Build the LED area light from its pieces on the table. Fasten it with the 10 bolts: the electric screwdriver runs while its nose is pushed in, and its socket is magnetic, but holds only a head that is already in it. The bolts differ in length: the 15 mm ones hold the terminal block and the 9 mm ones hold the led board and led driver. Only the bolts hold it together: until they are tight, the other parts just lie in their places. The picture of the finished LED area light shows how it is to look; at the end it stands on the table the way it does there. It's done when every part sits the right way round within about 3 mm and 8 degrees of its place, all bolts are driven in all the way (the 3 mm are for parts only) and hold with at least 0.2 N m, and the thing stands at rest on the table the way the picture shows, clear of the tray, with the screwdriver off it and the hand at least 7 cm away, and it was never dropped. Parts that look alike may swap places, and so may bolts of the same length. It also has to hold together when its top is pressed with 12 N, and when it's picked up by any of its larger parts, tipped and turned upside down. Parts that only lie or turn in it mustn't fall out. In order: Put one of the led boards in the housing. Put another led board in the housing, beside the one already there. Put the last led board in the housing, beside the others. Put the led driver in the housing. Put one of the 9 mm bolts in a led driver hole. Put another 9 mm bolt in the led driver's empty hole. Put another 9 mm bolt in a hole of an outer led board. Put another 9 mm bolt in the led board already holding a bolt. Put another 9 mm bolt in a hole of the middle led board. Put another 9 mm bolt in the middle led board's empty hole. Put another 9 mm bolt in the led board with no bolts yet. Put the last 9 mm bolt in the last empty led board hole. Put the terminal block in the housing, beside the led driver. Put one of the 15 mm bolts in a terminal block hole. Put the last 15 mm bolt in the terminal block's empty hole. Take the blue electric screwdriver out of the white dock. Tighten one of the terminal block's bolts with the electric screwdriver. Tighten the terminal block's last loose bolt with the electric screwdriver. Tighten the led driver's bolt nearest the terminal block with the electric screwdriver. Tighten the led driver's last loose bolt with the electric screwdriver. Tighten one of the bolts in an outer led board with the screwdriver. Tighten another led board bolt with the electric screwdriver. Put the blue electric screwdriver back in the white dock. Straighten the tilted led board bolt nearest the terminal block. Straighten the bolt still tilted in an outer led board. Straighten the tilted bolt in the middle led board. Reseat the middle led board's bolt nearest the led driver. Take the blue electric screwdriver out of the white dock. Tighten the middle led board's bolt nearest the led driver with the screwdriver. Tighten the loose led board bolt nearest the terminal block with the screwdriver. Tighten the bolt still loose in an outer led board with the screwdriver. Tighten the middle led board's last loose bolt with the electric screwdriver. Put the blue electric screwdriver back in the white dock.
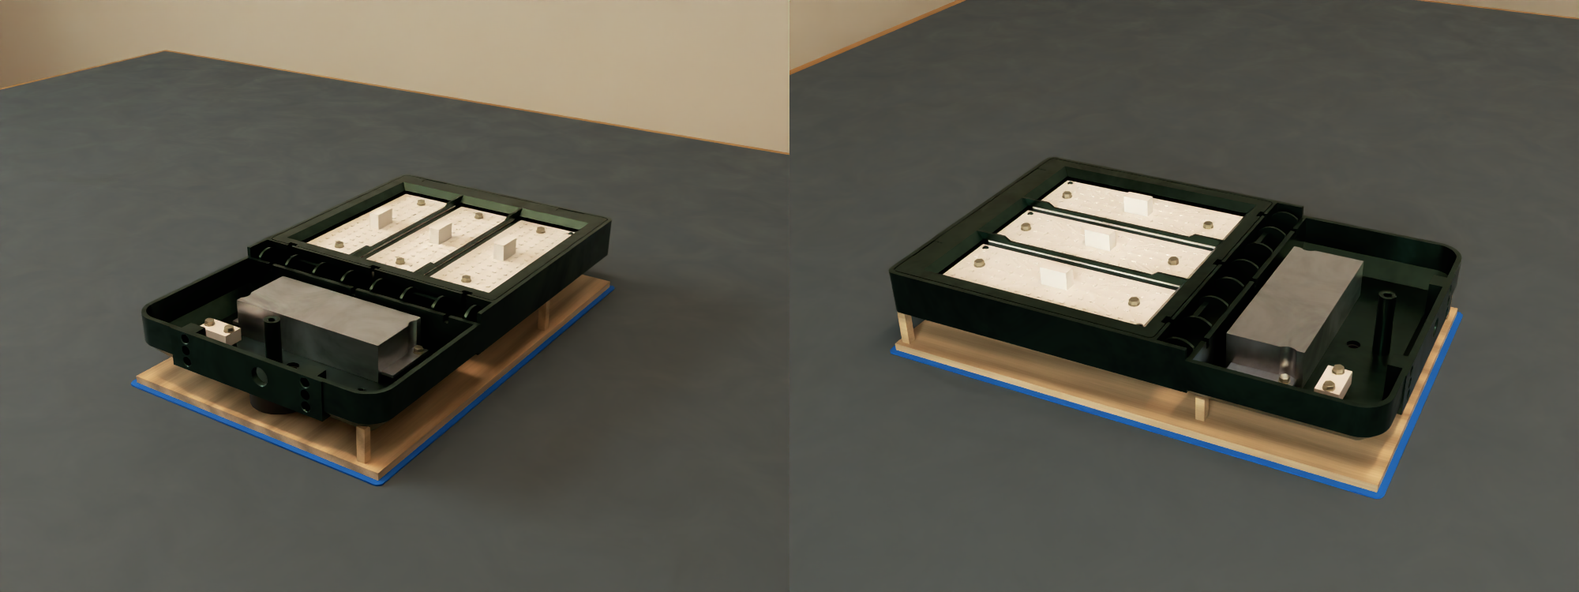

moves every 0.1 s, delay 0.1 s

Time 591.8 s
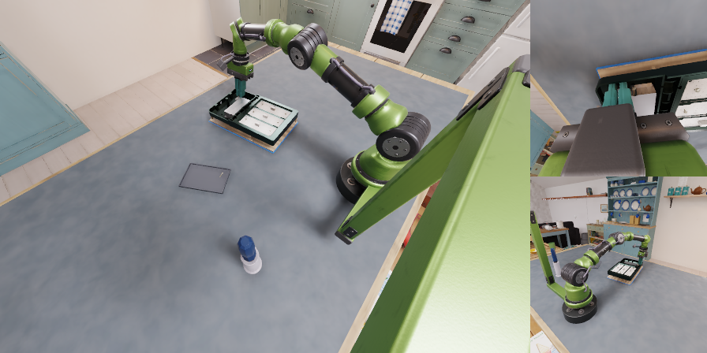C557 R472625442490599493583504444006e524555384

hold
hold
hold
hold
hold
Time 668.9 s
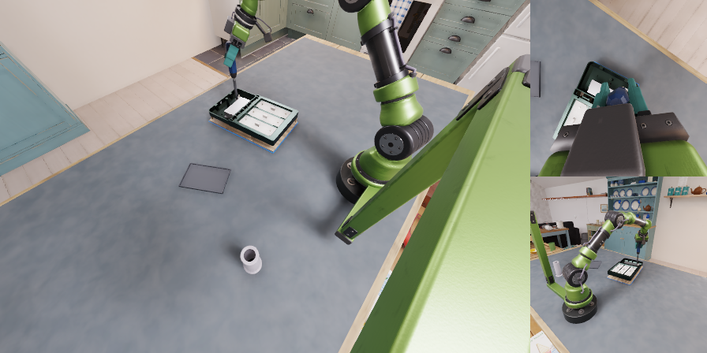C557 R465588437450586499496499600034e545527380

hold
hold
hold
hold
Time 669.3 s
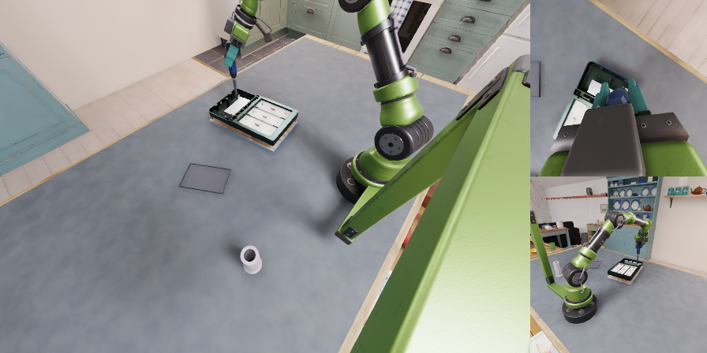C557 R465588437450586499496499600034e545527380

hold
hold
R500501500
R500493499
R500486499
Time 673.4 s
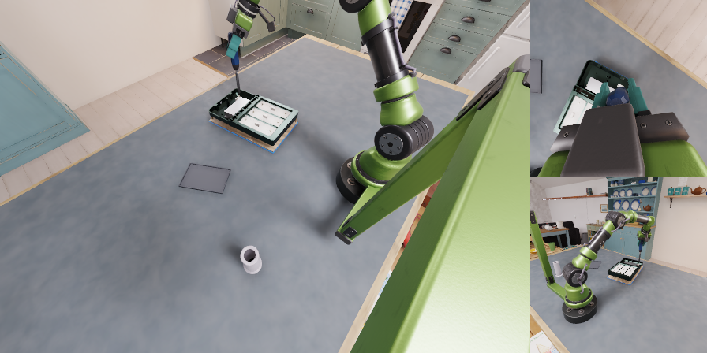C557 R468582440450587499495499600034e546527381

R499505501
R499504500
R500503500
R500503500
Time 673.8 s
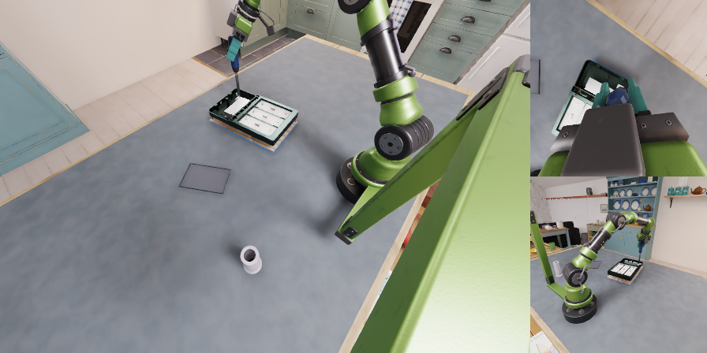C557 R467585440450587498495499600034e546528382

hold
R500502500
hold
R500502501
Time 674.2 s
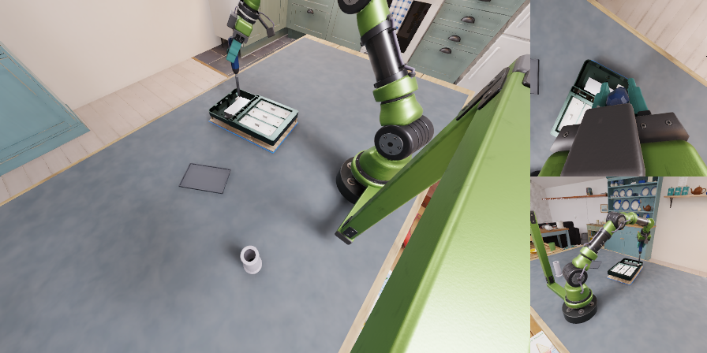C557 R467586440450587499495499600034e546528382

hold
hold
hold
hold
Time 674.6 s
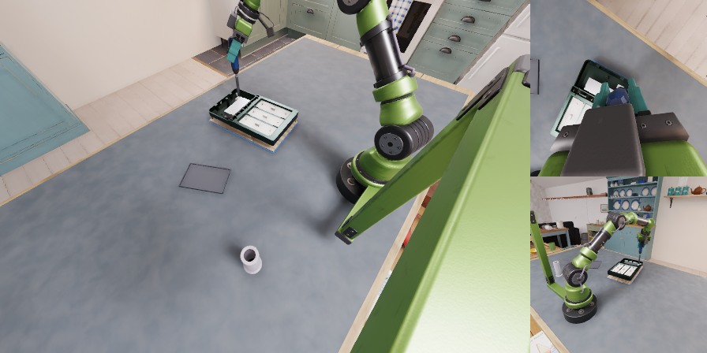C557 R467586440450587498495499600034e546528382

R501503500
hold
hold
R500504501
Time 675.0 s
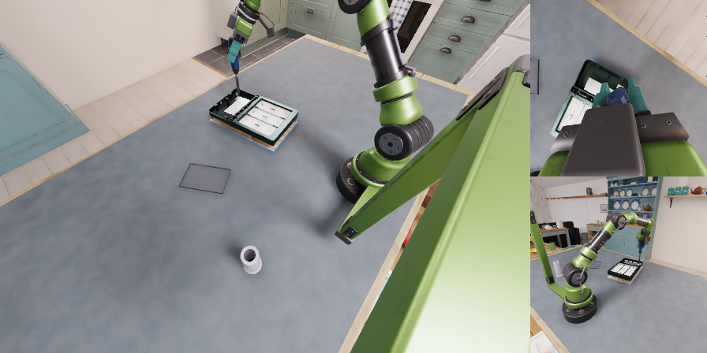C557 R467586440450586498495499600034e546528382

hold
R501503500
hold
hold
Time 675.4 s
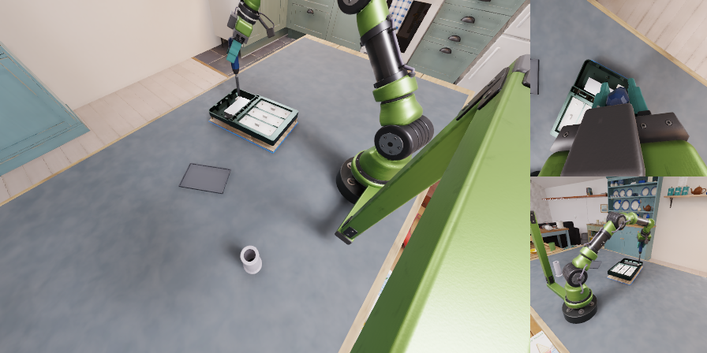C557 R467586440450586498495499600034e546528382

R500504500
hold
hold
R501504500
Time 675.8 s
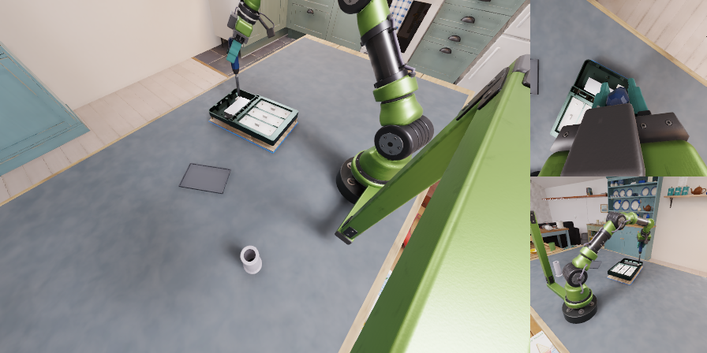C557 R467586440450586499495499600034e546528382

hold
hold
R500505500
hold
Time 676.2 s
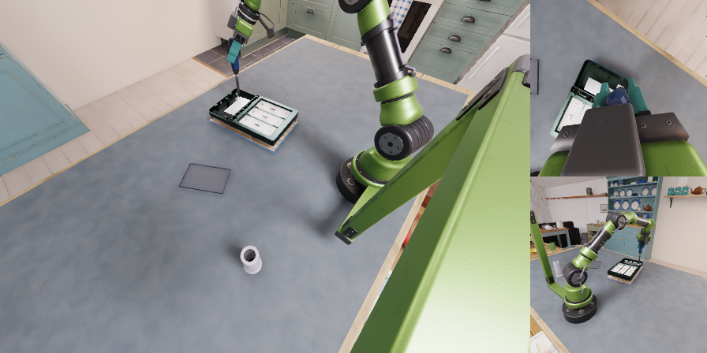C557 R467586440450586499495499600034e546528382

hold
R500505500
hold
hold
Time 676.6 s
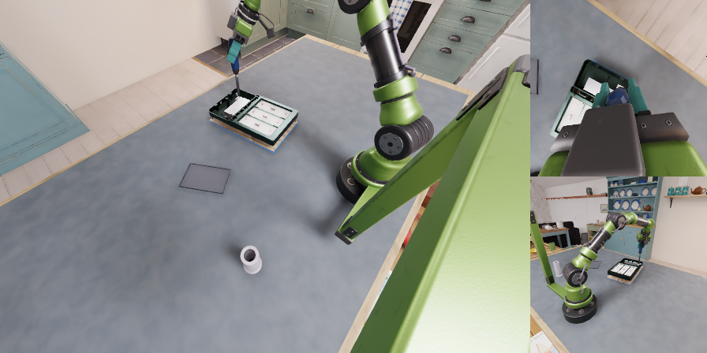C557 R467586440450586499495499600034e546528382

hold
R500505500
hold
hold
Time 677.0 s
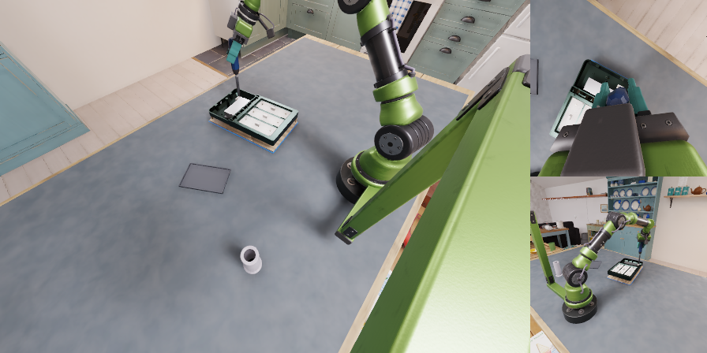C557 R467586440450586499495499600034e546528382

hold
R500505500
hold
hold
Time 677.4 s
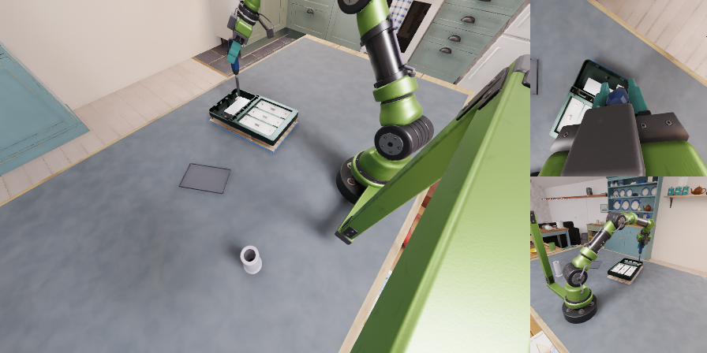C557 R467587440450586499495499600034e546528382

hold
hold
R500505500
R500505500
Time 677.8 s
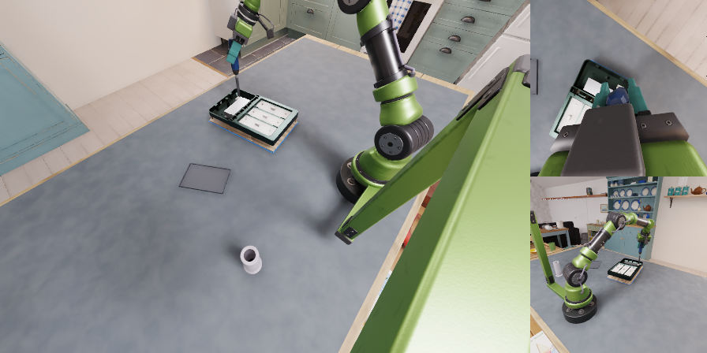C557 R467587440450586499495499600034e546528382

hold
hold
hold
hold
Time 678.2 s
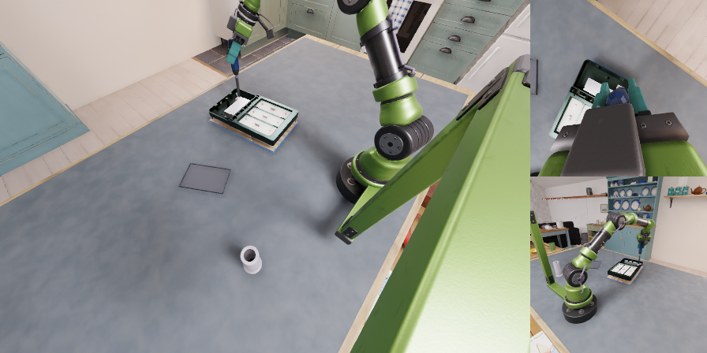C557 R467587440450586499495499600034e546528382

R501505499
hold
R501505500
R500506500
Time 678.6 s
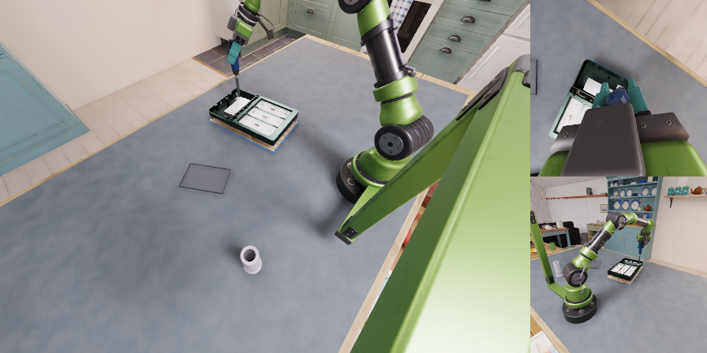C557 R467587440449586499495498600034e546528382

hold
hold
R500506500
hold
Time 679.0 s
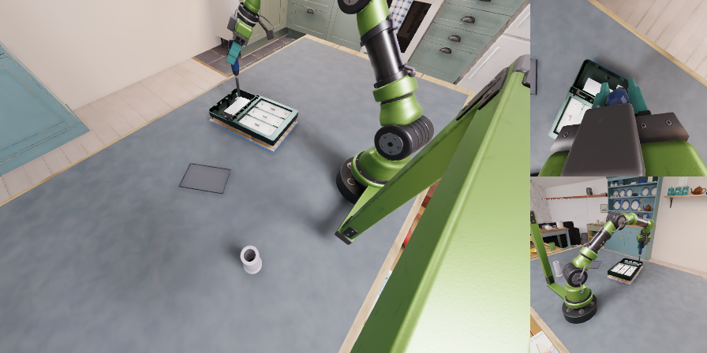C557 R467587440450586499495498600034e546528382

R501506500
hold
hold
hold
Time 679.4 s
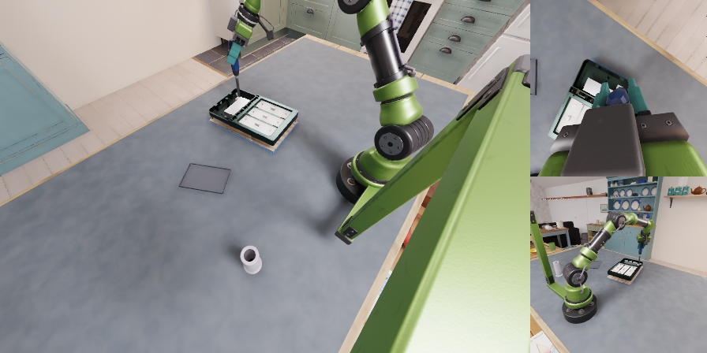C557 R467588440449586499495498600034e546528382

hold
hold
R501505500
R501506500
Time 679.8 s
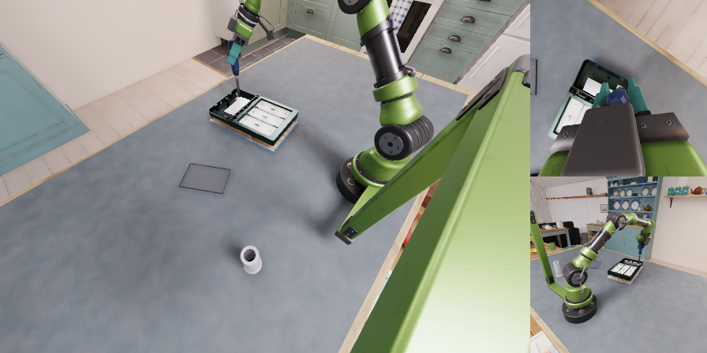C557 R467588440449586499495498600034e546528382

hold
hold
hold
hold
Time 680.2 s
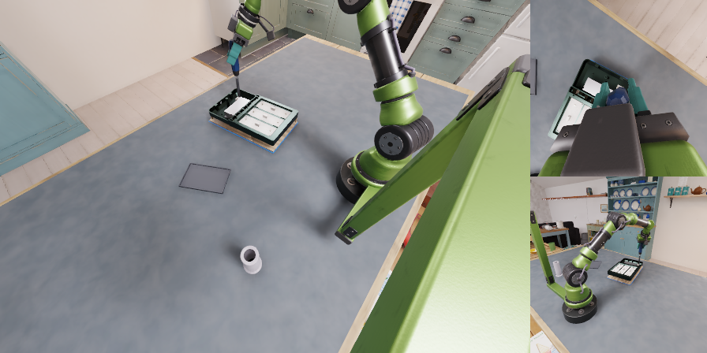C557 R467588440449586499495499600034e546528382

hold
hold
hold
hold
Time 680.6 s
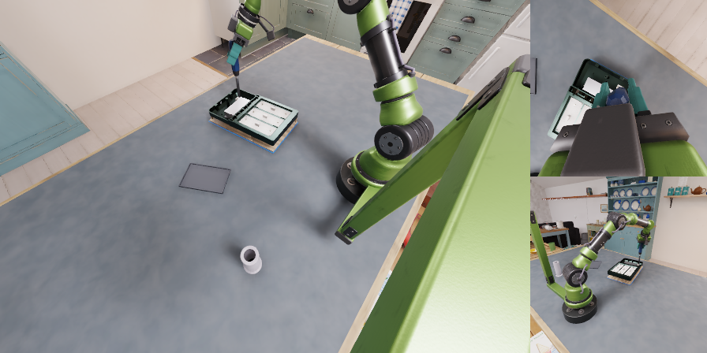C557 R467588440449586498495499600034e546528382

hold
hold
hold
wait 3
R500502500
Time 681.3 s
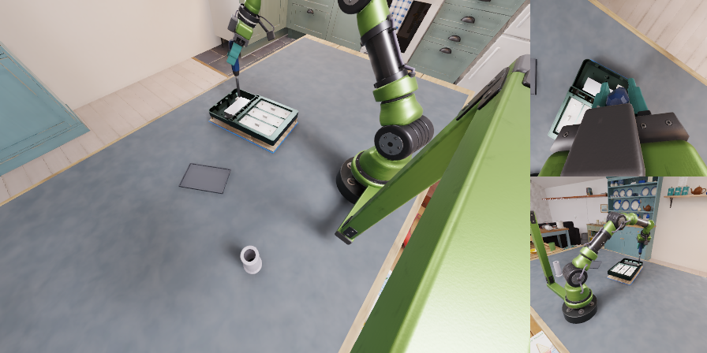C557 R467588440450586499495499600034e546528382

R500494500
R500486499
R500478499
R503477497
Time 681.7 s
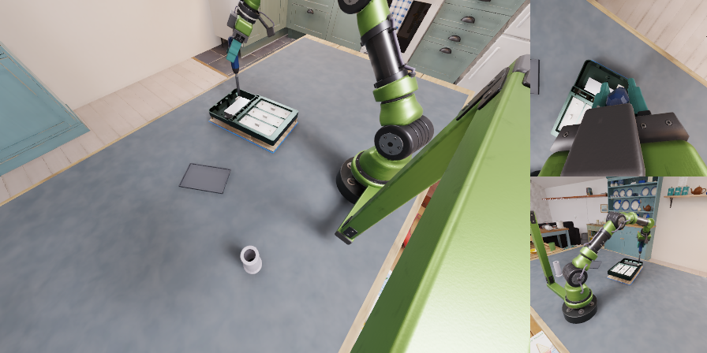C557 R467584440450587498495499600034e546528382

R509483494
R514493492e509485488
R514507493
R509515496
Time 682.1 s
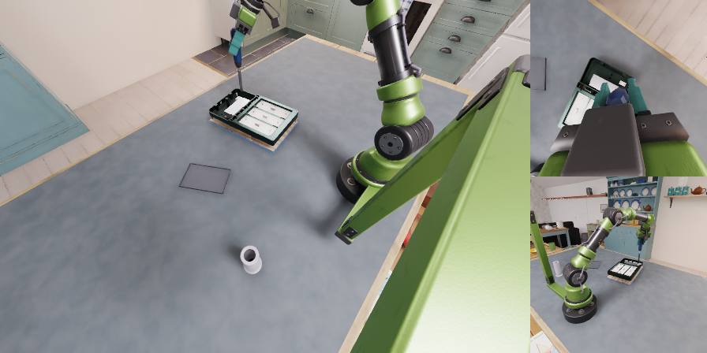C557 R471579437450586499495499600034e548524378

R505515499
R501511499
hold
R500501500
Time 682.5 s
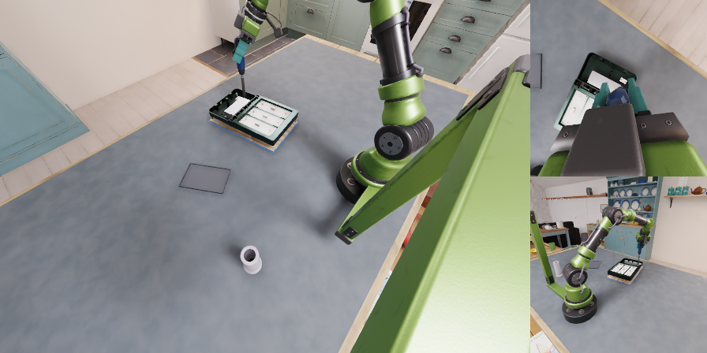C557 R473585437450587499495499600034e550522378

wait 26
R499501499
R499503497
R498504497
R499504498
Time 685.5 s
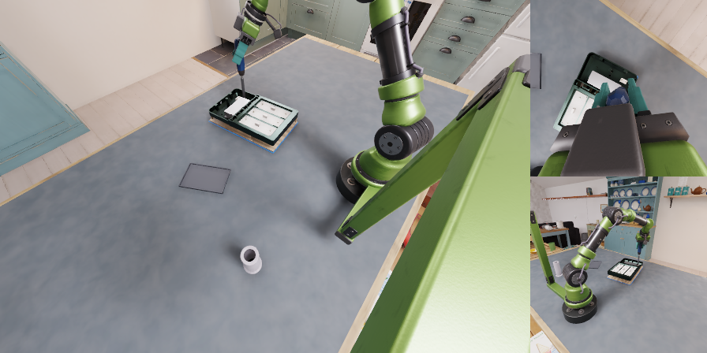C557 R473586436450587499495499600034e549522377

R499504499
R500503500
R501503500
R501503499
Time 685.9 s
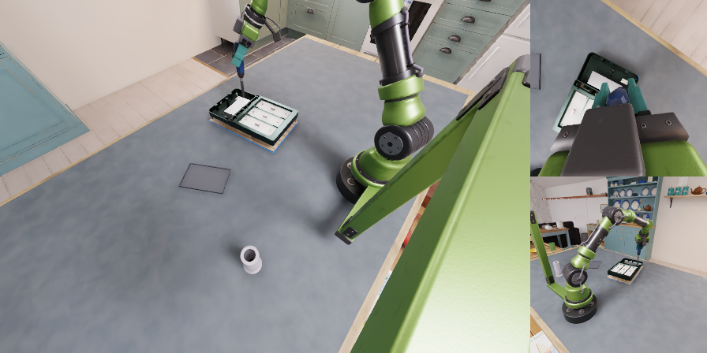C557 R472587436450586499495499600034e549522377

hold
R500503500500499500500
R500504500
hold
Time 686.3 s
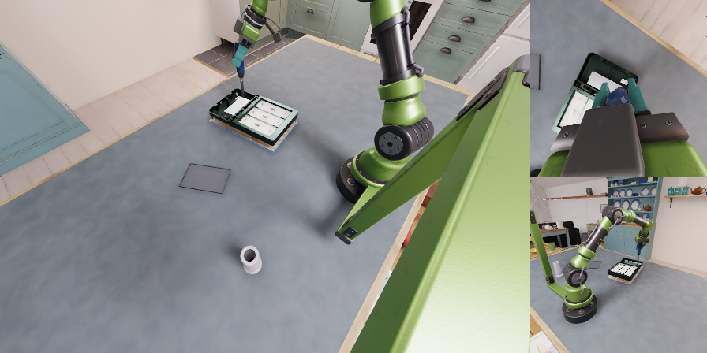C557 R472587436449586499495498600034e550522377

hold
hold
hold
R501504500
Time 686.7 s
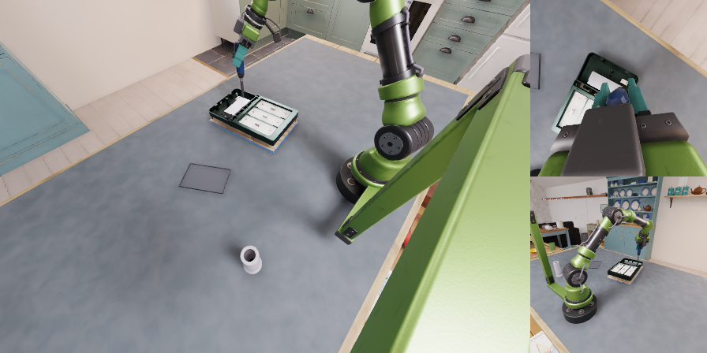C557 R472588436449586499494498600034e549522378

hold
hold
hold
R500504499
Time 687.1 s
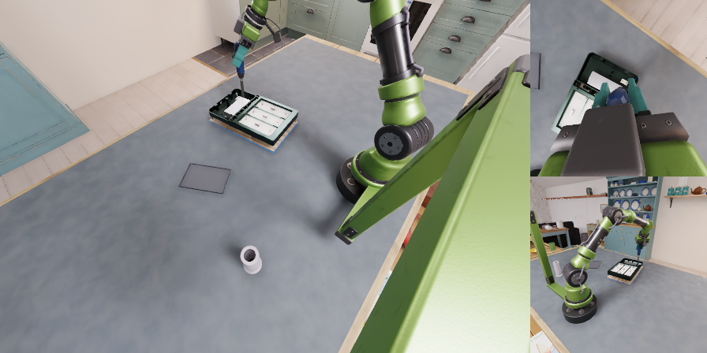C557 R472588436449586498494498600034e550522378

R500505499
hold
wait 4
R500505500
hold
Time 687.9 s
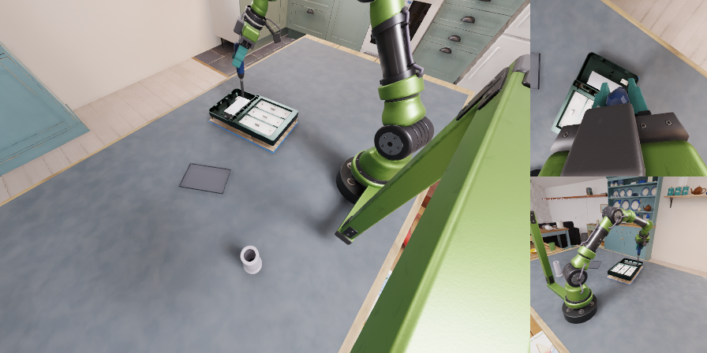C557 R472588436449586499494498600034e550522378

R501506499
R500506499
hold
hold
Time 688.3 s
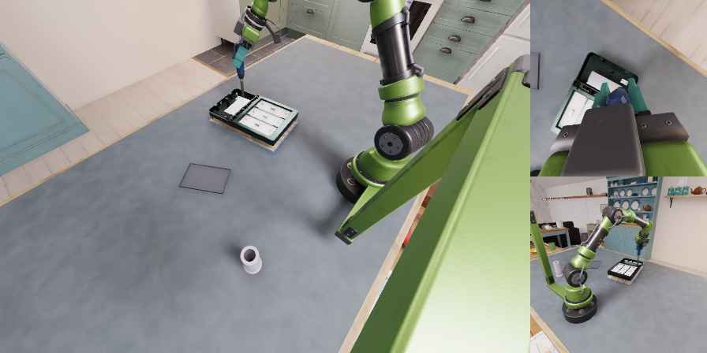C557 R472588436449586499494498600034e550522378

hold
R501506499
hold
hold
hold
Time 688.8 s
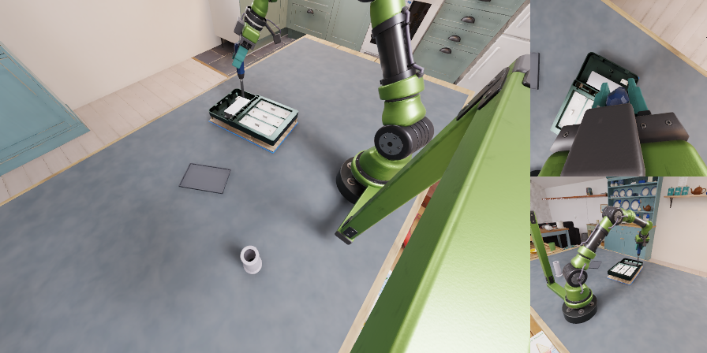C557 R472588436449586499494498600034e550522377

hold
hold
R500506500
hold
hold
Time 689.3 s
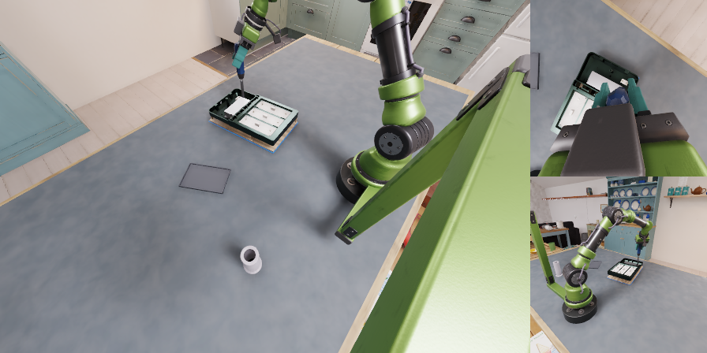C557 R472588436449586499494498600034e550522378

hold
R501507500
hold
R500507500
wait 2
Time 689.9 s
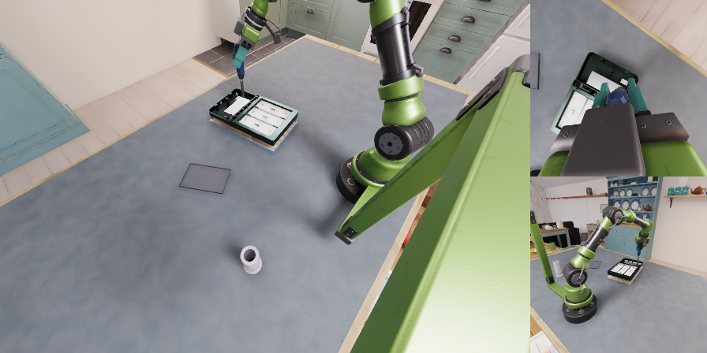C557 R472588436449586498494498600034e550523378

R501507499
R500507499
hold
R500508499
hold
R500509500
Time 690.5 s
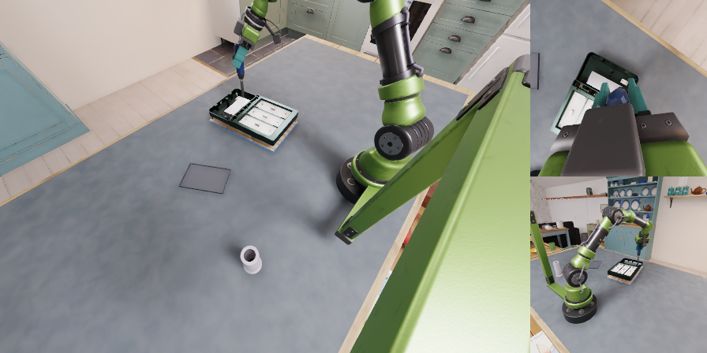C557 R472588436449586499494498600034e550522378

hold
hold
R501510499
hold
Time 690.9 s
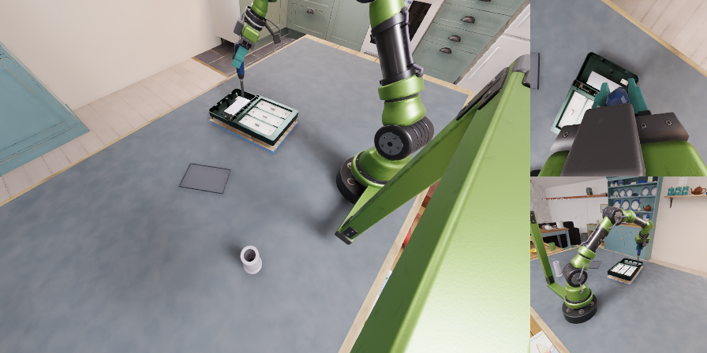C557 R472588436449586499494498600034e550522378

hold
hold
hold
hold
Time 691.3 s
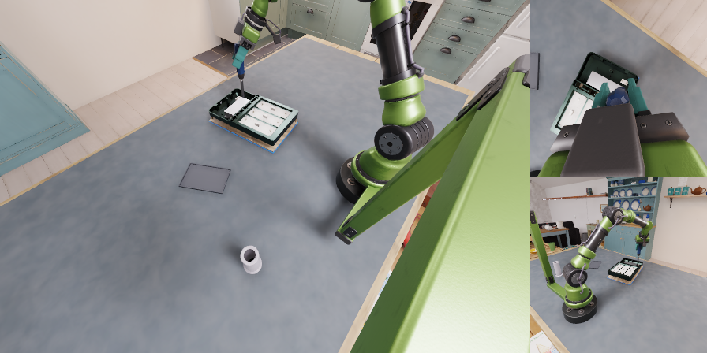C557 R472588436449586499494498600034e550522378

hold
hold
hold
hold
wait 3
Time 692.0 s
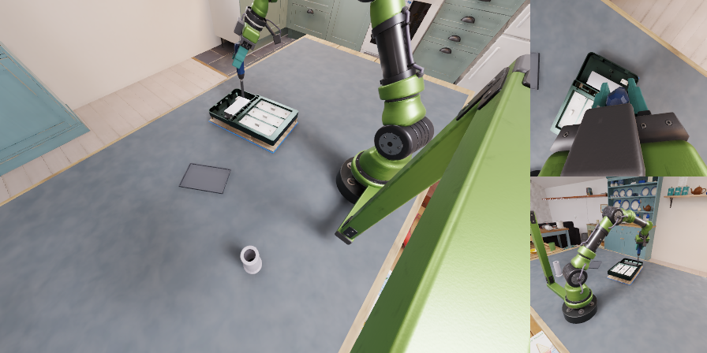C557 R472588436449586499494498600034e550522378

R500509500
R500508500
R501506500
R501505499
R501503499
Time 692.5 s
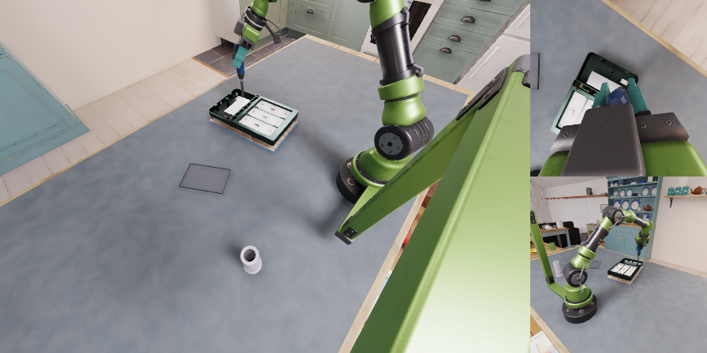C557 R472588436449586499494498600034e550522378

R501502499
R501502500
R500501499
R500500499
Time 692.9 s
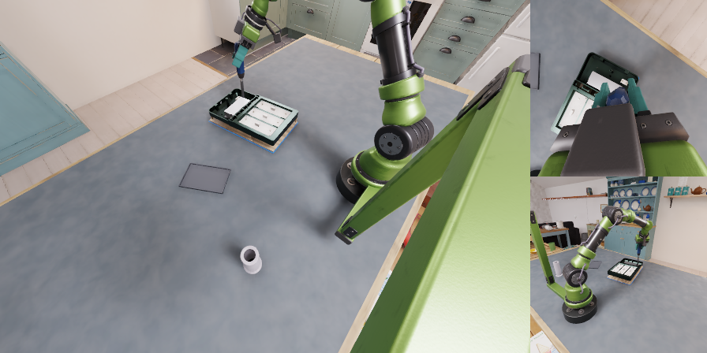C557 R472588436449586499494498600034e550522377

R501499500
R501498500
hold
hold
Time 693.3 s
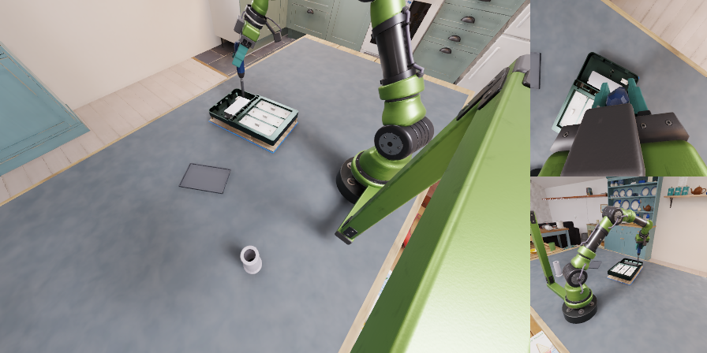C557 R472587436449586498494499600034e550522377

hold
hold
hold
hold
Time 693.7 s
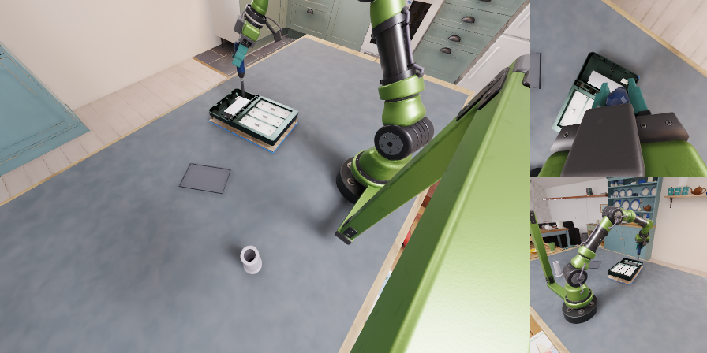C557 R472587436449586498494499600034e550522377

hold
hold
hold
hold
